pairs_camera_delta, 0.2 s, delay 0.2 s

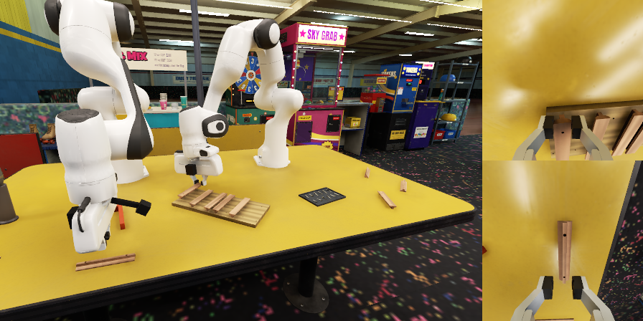R -313 178 541, -1 95 30, 29 29 -91, 22. L -160 83 923, 9 96 26, 90 3 -43, 20. Camera 401, 1 -95 -30

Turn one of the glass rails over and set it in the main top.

L: position x=-1 y=+13 z=+3 rotation rx=-0.2 ry=+0.1 rz=+0.0 grip=-20
